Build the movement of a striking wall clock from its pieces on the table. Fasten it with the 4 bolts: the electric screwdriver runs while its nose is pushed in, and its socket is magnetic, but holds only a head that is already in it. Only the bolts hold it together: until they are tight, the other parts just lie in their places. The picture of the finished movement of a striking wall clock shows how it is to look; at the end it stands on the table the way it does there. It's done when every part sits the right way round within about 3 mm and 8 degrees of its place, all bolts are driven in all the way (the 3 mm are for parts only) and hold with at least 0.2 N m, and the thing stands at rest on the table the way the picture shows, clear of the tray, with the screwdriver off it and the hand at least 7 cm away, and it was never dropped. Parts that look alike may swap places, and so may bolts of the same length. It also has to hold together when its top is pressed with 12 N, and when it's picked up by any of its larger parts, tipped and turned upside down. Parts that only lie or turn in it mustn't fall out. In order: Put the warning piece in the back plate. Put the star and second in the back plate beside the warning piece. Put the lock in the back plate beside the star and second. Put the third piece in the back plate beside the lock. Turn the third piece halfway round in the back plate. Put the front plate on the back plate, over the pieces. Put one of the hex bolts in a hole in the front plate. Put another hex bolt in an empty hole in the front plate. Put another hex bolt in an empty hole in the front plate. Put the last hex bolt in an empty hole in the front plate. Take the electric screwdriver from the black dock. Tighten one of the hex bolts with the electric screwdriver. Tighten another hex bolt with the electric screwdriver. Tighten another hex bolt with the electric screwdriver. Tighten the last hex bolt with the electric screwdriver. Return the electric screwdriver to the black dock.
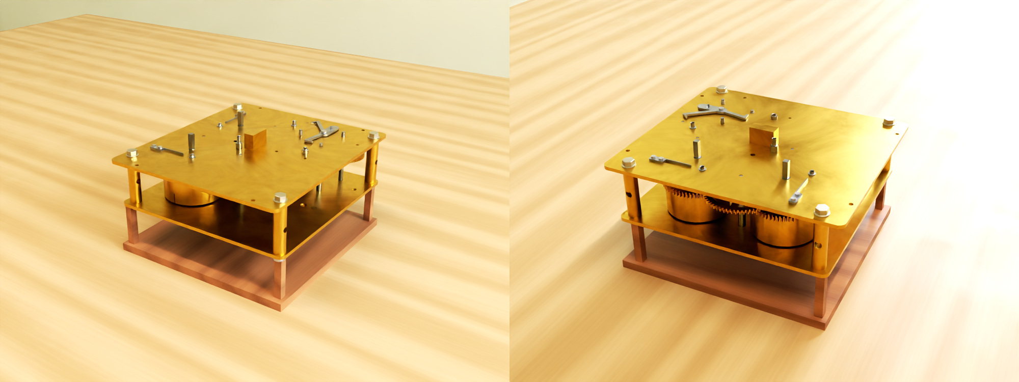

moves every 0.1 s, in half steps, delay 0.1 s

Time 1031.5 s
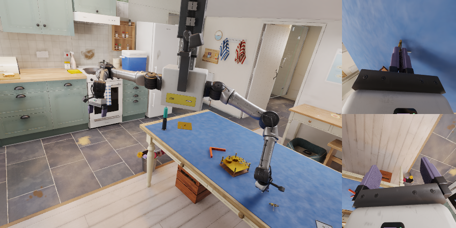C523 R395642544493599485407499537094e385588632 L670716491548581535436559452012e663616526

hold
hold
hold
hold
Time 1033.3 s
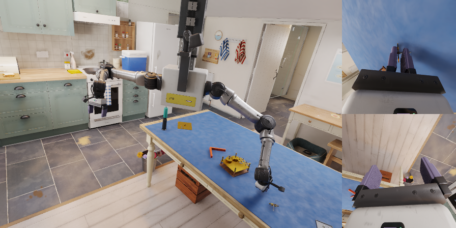C523 R395641544493599485407499537094e385588632 L670716491548581535435559452012e665628537

Le496528522
Le495530521
Le493532522
Le492532523
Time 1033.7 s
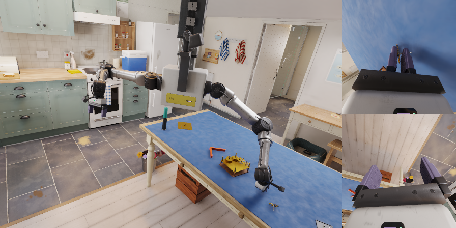C523 R395642544493599485407499537094e385588632 L670716491548581535435559452012e664636543

Le489534522
Le487536523
Le484538522
L497496499e484530517
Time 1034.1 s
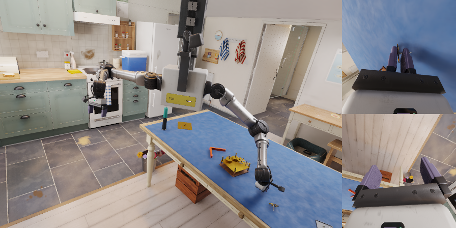C523 R395642544493599485407499537094e385588632 L670716491548581535435559452012e662641546

L491486496
L485476490
L485468488
L485466490497500504500
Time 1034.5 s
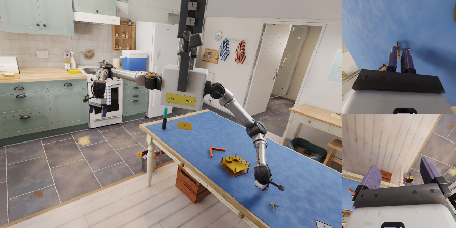C523 R395642544493599485407499537094e385588632 L668712489548581535435559452012e660645548

L489468492490500515500
L498472496483500523500
L509474504481500528500
L514480509479500529500
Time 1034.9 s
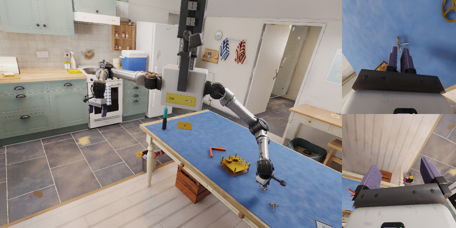C523 R395642544493599485407499537094e385588632 L667705488535590525428544446012e666638553

L515486510477500530500
L515492510477500530500
L515496510479500529500
L513498511480500531500
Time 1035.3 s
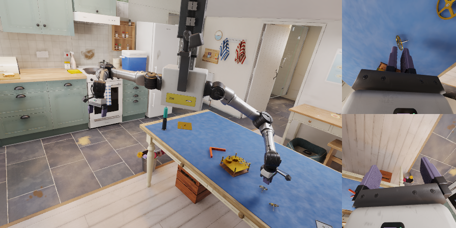C523 R395642544493599485407499537094e385588632 L670703491515598510421518441012e673630563

L515498512480500531500
L519498515479500529500
L522500516477500530500
L522500516477500530500
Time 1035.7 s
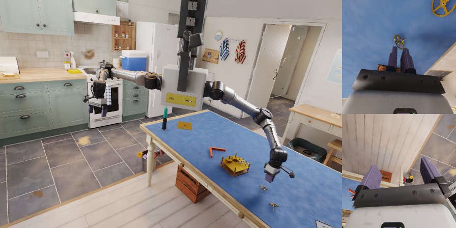C523 R395642544493599485407499537094e385588632 L674702493492599494420490441012e675629574

L519500515479498529500
L518500513478498527500
L518502513478500527500
L515502512479500529500
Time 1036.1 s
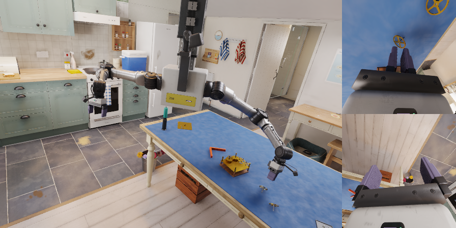C523 R395642544493599485407499537094e385588632 L677702496474594479425467443012e673633581

L513502507477500530500
L513504507479500529500
L515510512479500529500
L517516511479500529500
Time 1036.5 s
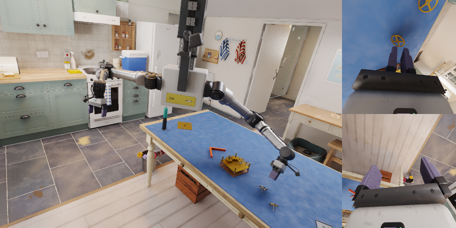C523 R395642544493599485407499537094e385588632 L681703499452580463436440452012e667642585

L510522506479500529500
L500526500480500526500
L491530496484500522500
L485530492488500515500
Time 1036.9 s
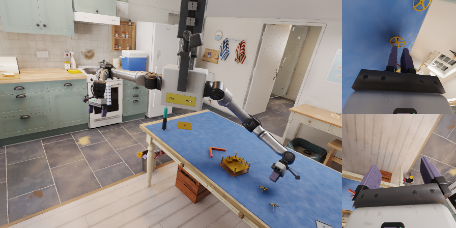C523 R395642544493599485407499537094e385588632 L682707500439565454448424461012e663649581

L481526485
L482518487
L492508493
hold
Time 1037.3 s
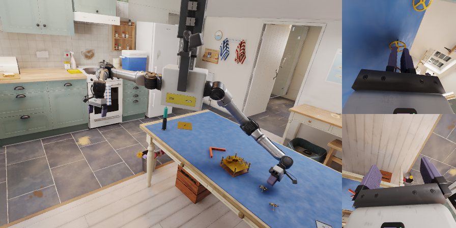C523 R395641544493599485407499537094e385588632 L679712497436560451452420465012e659653577

hold
L500500500
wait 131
L496502502496496497500
L489502506491490491500
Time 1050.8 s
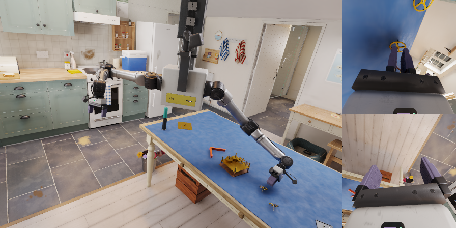C523 R395642544493599485407499537094e385588632 L679712497436560451452420464012e659653577

L483506511486486487500
L478506514484482482500
L480504513483482480500
L483502511484486483500
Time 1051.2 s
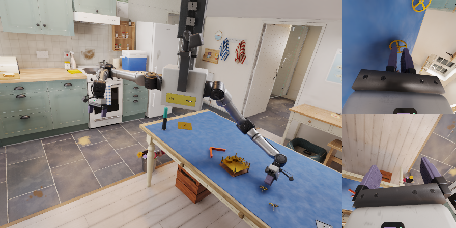C523 R395642544493599485407499537094e385588632 L675713499448561440448422467012e655657589

L489500506490492489500
L496498502495496496500
hold
hold
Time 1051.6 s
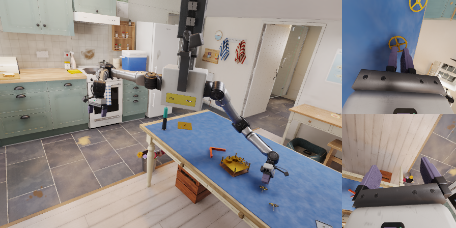C523 R395641544493599485407499537094e385588632 L673713500458560432443424469012e651659597

hold
hold
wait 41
L497504495
L493514488498502501500
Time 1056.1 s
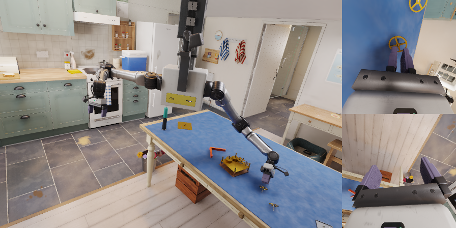C523 R395642544493599485407499537094e385588632 L673713500457560432443424469012e651660596

L492518484498504501500
L492518484
L493514488
L494512489
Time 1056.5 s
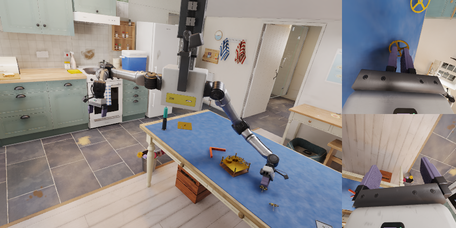C523 R395642544493599485407499537094e385588632 L671717497456559432443423470012e649662592

L495510491
L495508491
L495504491
L495502491
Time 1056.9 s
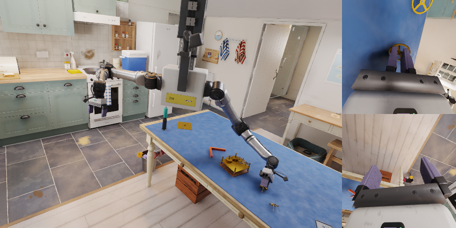C523 R395642544493599485407499537094e385588632 L670719495456559432443423470012e649662590

L497502495
hold
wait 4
L497502499500502500488
hold
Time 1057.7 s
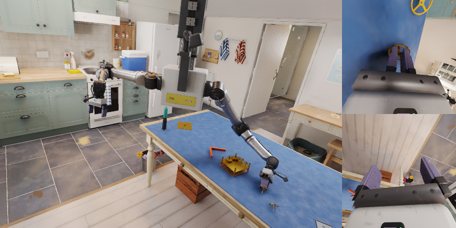C523 R395642544493599485407499537094e385588632 L670719494456559432443423470012e649663589

hold
hold
hold
hold
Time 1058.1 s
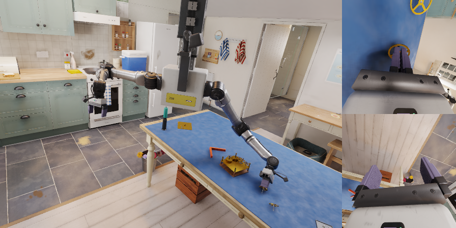C523 R395642544493599485407499537094e385588632 L670718494455559433443423471002e649663589

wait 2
L499496503
L500480504
L503464505502500499500
L505454504504500498500
